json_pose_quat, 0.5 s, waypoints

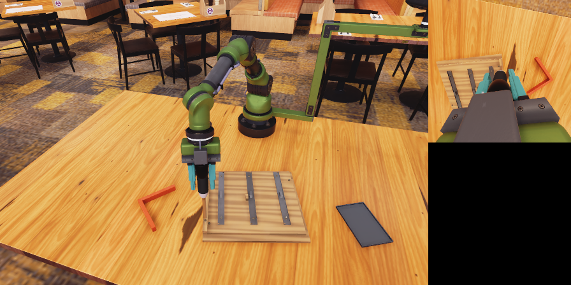R 581 -38 194, 23 9 -97, 35 -94 0, 39. Camera 1059 164 720, -75 -26 -60, -31 95 -2
{"arm": {"position": [0.581, -0.038, 0.194], "rotation": [0.022, -0.976, -0.177, -0.124], "gripper": 0.039}}

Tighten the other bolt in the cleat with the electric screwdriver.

{"arm": {"position": [0.579, -0.039, 0.188], "gripper": 0.029}}
